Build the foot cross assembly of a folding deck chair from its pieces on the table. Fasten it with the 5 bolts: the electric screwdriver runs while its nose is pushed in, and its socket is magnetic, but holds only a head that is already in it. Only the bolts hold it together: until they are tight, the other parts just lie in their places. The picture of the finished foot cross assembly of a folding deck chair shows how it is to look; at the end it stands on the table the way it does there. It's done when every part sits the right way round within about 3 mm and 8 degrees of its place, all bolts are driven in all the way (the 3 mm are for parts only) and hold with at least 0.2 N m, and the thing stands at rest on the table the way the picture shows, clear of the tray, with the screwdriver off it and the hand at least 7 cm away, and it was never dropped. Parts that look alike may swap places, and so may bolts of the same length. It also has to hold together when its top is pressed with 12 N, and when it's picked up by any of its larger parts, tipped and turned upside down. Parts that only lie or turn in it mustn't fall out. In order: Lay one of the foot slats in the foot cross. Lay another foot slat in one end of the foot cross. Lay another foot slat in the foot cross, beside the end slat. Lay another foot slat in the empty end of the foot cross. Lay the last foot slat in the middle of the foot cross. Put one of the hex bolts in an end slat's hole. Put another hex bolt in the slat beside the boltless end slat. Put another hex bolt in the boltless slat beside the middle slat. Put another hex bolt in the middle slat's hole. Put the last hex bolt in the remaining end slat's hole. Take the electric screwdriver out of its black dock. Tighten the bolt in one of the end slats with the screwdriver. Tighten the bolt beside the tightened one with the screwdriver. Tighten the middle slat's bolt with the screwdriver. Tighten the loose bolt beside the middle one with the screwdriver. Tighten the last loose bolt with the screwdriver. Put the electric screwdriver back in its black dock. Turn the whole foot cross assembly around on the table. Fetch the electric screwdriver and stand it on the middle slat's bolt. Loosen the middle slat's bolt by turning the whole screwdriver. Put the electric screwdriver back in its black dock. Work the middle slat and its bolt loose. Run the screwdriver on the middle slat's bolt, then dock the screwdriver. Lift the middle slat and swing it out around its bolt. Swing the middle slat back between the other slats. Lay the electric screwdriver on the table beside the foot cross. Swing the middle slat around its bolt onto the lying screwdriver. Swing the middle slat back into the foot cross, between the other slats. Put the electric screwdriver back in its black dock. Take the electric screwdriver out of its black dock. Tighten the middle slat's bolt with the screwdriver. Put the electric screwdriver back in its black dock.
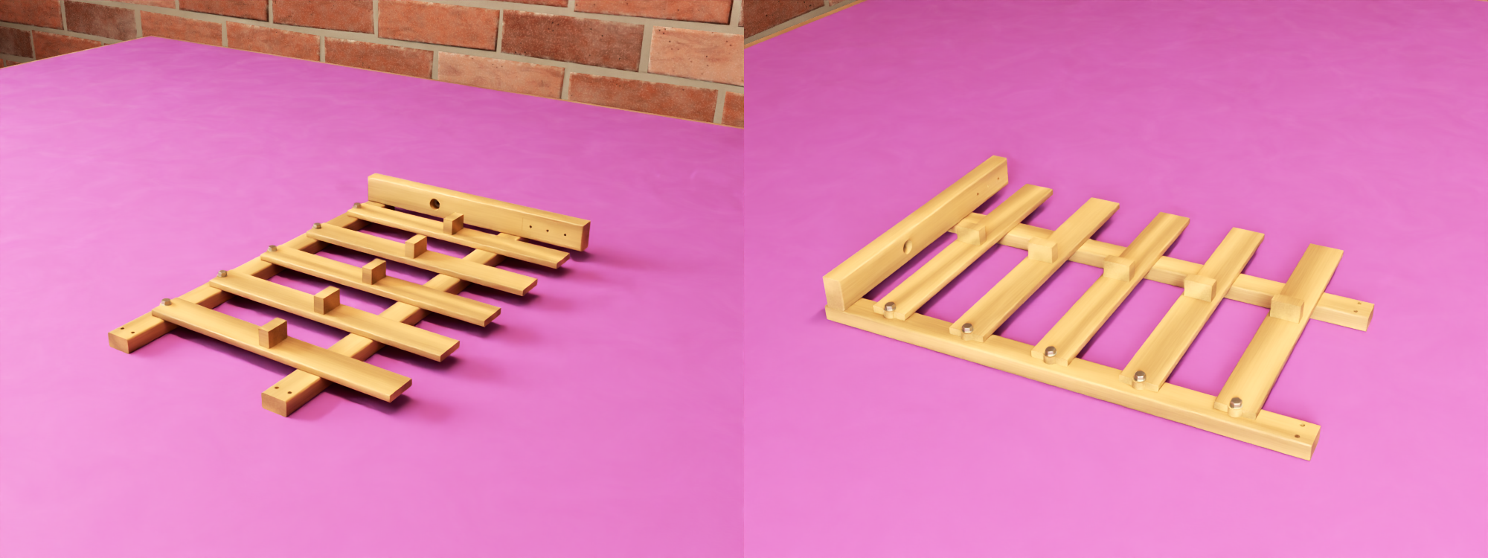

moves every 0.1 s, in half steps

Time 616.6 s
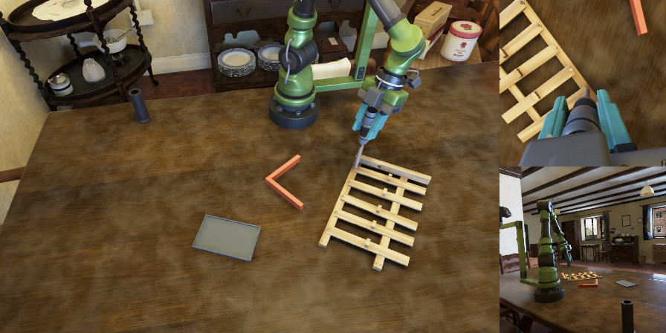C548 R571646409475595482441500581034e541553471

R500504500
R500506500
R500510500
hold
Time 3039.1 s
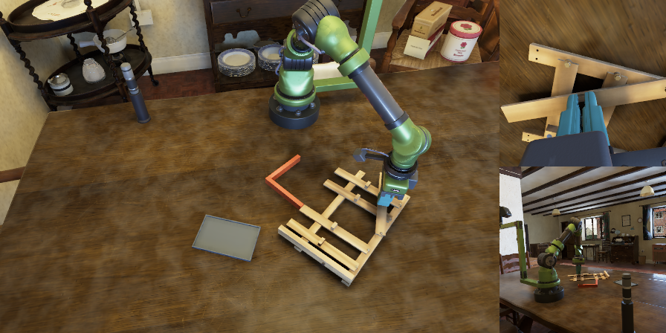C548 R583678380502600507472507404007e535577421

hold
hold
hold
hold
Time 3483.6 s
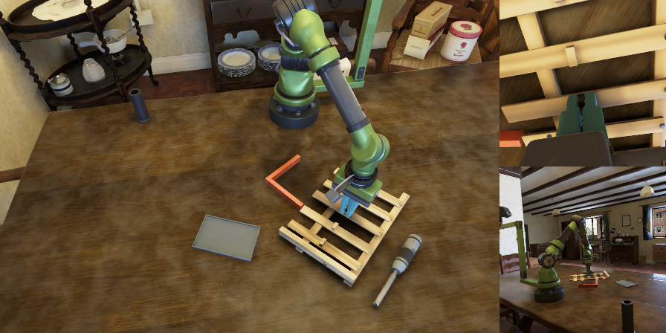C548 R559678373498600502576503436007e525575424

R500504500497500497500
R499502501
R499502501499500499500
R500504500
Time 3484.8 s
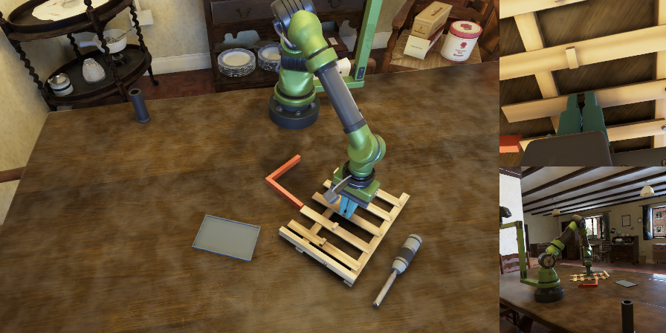C548 R559680373500600500576500436007e524575424

hold
hold
hold
hold
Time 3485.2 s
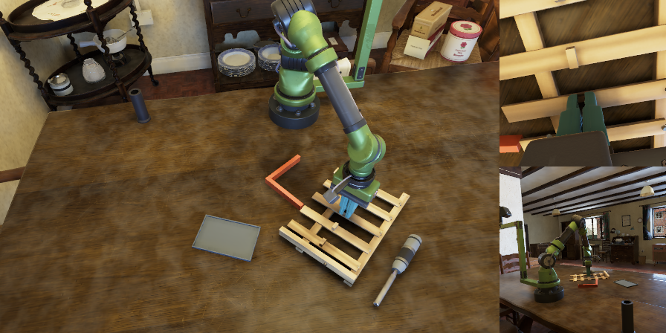C548 R559680373500600500576500436007e524575424

hold
hold
hold
hold
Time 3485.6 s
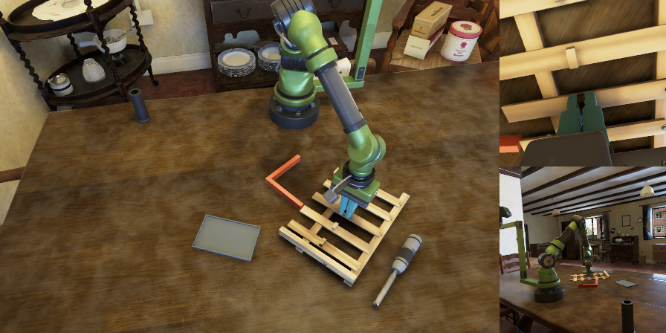C548 R559680373500600500576500436007e524575424

hold
hold
hold
hold
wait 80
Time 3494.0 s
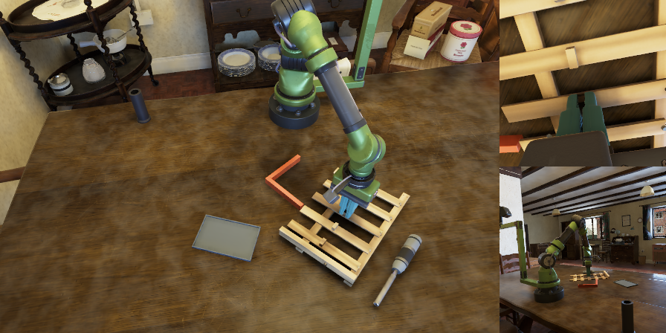C548 R559680373500600500576500436007e524575424

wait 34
R500504500500500500514
R500504500500500500507
hold
hold
hold
hold
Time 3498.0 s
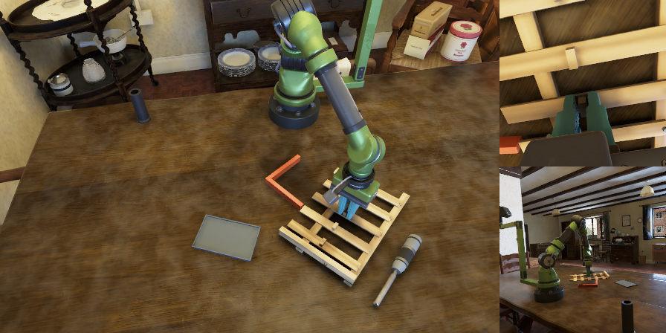C548 R559680373500600500577500436014e524575424

R500500500500500500512
hold
hold
hold
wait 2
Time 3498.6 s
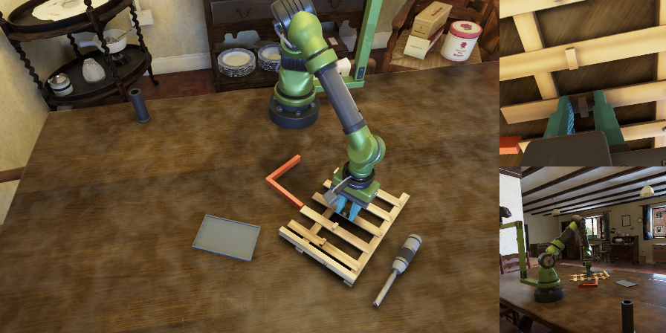C548 R559680373500600500577500436026e524575424

hold
R500498500
R500496500
hold
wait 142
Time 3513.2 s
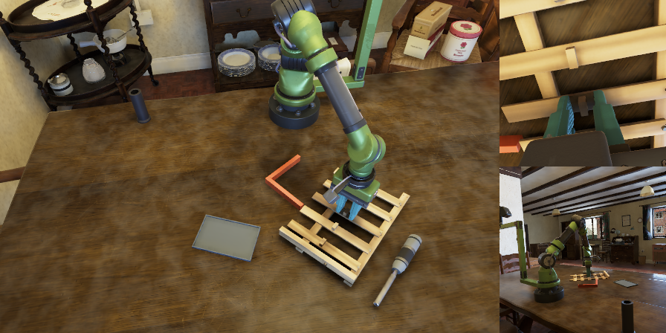C548 R559680373500600500577500436026e524575424

R500494500
R501486501
R501478501
R500472500500502500526
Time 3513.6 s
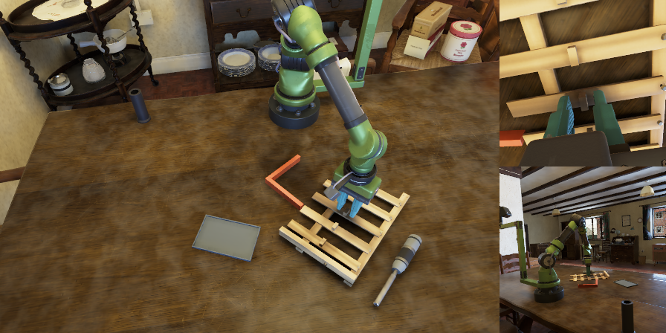C548 R559676373500600500576500435026e524574425

R503476497501508499500
R506488495501514499500
R507496493501522499500
R512500492503530497500
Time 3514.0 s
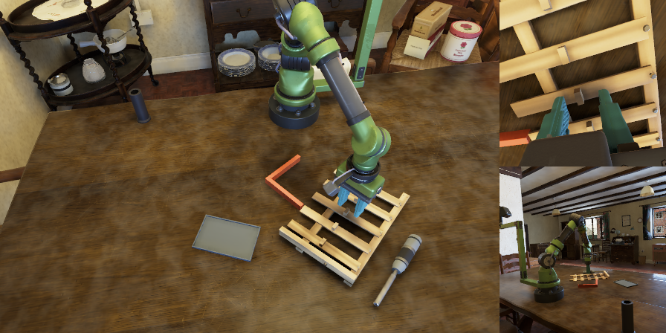C548 R561674372501600501567500426044e525573426

R513502491502534496500
R512502489500536497500
R513500491503536497500
R516500491502536496500
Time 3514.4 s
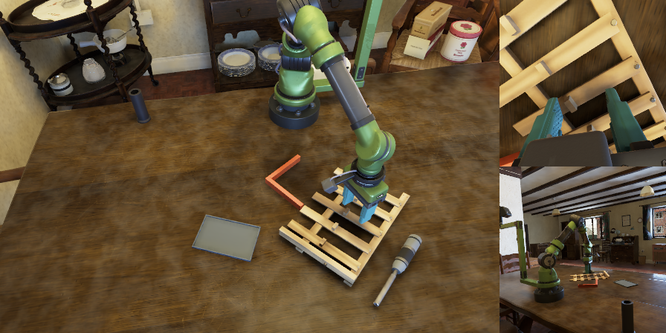C548 R564674370504600502544500410052e527574425

R513500491502536496500
R513500491500536497500
R515500489500536497500
R513500488502536496500
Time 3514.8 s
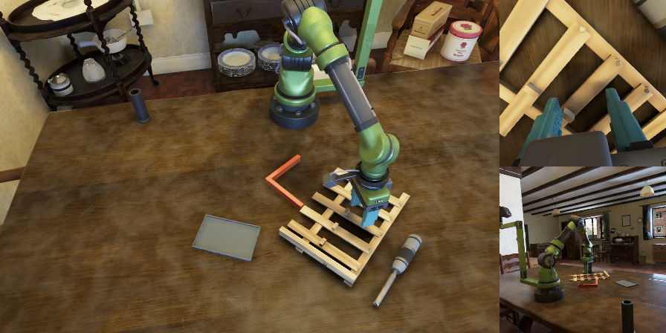C548 R567674368507600501517500402052e530574424

R512500489502536496500
R512500489500536497500
R515500489499536496500
R515500489499536496500
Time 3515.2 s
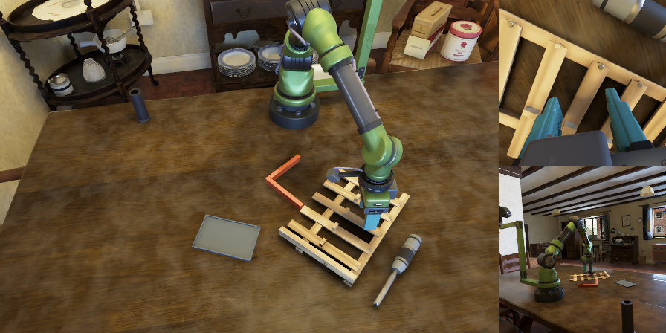C548 R570674365510600499489500401052e532575423

R513500488499536496500
R513498488499536496500
R512498486499536496500
R512500486500536497500
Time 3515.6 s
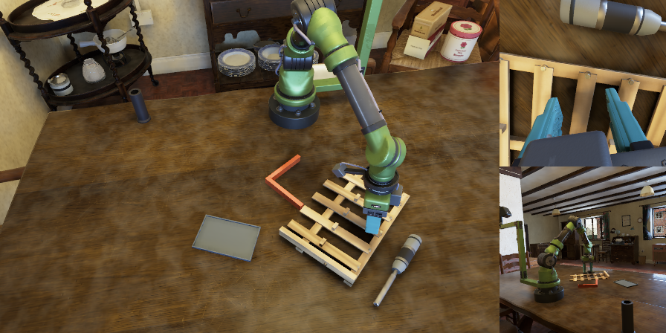C548 R573674362512599495462500408052e534575423

R512500489500536497500
R512500489497536497500
R512500489497536497500
R513500488497536497500
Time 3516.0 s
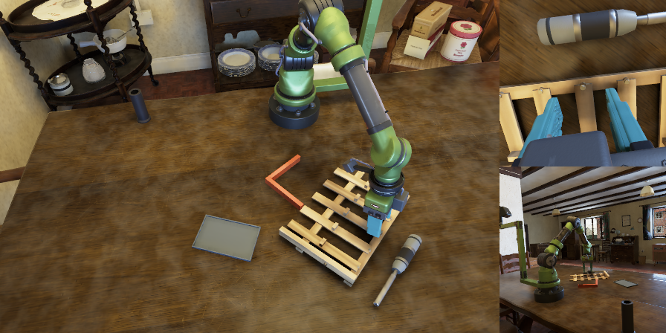C548 R575674360512599491438500422052e538575423

R513500488497536497500
R513500488497536497500
R512500486497536497500
R512500486497536497500
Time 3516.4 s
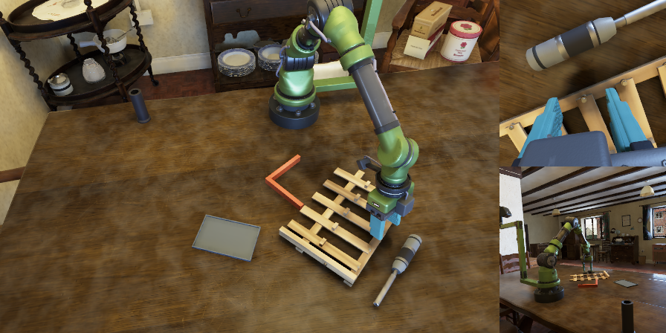C548 R578674357511598485418500442052e542575424

R510502488496536498500
R512500489496536498500
R512500489496536498500
R512500489496536498500e520504501
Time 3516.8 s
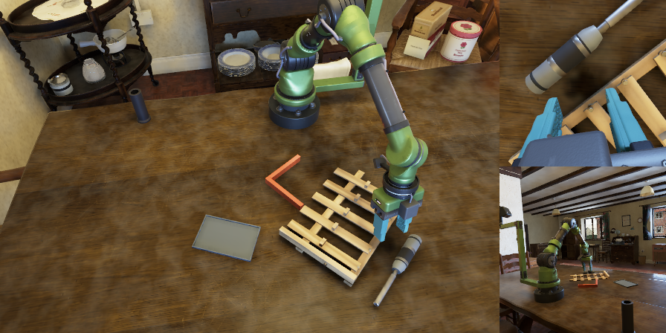C548 R580674354507598480405500467052e548575424

R512500489497536500500
R512500489497536500500
R512500489496536498500
R510500488496536498500
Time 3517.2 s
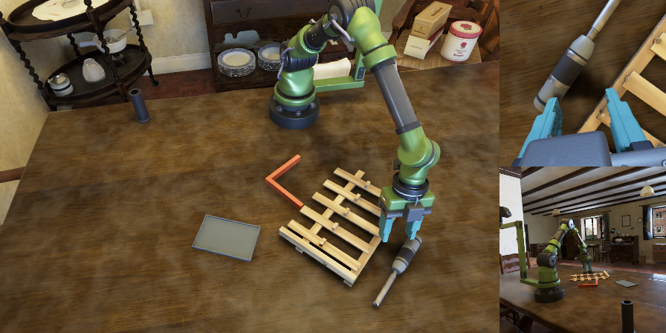C548 R583674352501597476400500495052e553576425

R509500489497536500500
R510500488497536500500
R510500488497536500500
R512500489496536501500
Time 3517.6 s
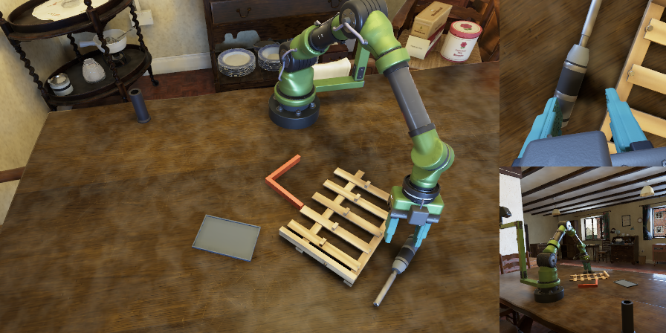C548 R585674349494597475403500523052e560579425

R512500489496536501500
R510500490496536501500
R507500490496536501500
R509500492496536501500
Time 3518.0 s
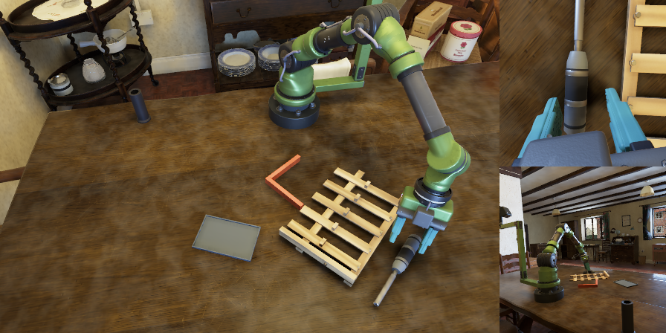C548 R587674347486596475413500549052e567583425

R509500492499532501500
R506502492499526501500
R503506494499518501500
R503510497499510501500
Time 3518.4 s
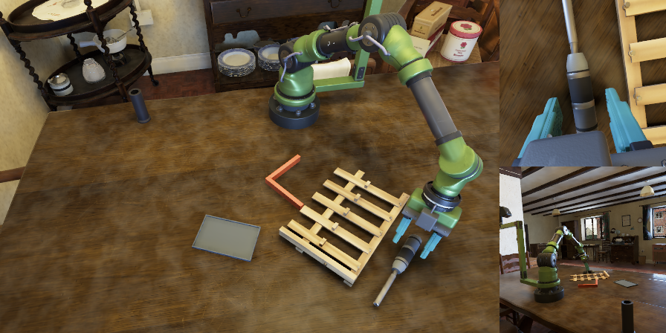C548 R589675345481595476423500564052e571587424

R501520499
R501530499500502500500
R500530497
R499526499
